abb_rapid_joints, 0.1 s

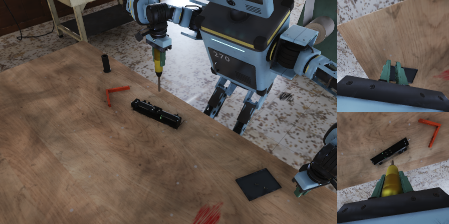R joints 141 41 -86 111 -68 100 79, 440 -168 296, 0 0 -100, -11 -99 0, 35. L joints 117 75 -91 83 94 -88 -112, 487 535 104, -5 -7 -100, 86 -51 -1, 14. Torso joints 369. Base. Camera 1111 494 879, -54 -49 -68, -67 74 1
T_ROB_R: MoveAbsJ [140.8,40.8,-86.3,110.8,-68.5,100.2,78.6], vmax, fine, tool0;
T_ROB_R: g_MoveTo 34.6;
T_ROB_L: MoveAbsJ [117.0,74.5,-91.3,82.8,94.1,-87.7,-112.3], vmax, fine, tool0;
T_ROB_L: g_MoveTo 13.8;
Set_torso [369.3];
Set_base [0.0,0.0,0.0];

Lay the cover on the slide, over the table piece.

T_ROB_R: MoveAbsJ [139.6,33.0,-85.9,105.0,-69.6,99.7,75.5], vmax, fine, tool0;
T_ROB_R: g_MoveTo 25.1;
T_ROB_L: MoveAbsJ [115.2,75.2,-89.9,83.8,96.1,-85.8,-93.4], vmax, fine, tool0;
Set_base [0.0,0.2,0.0];
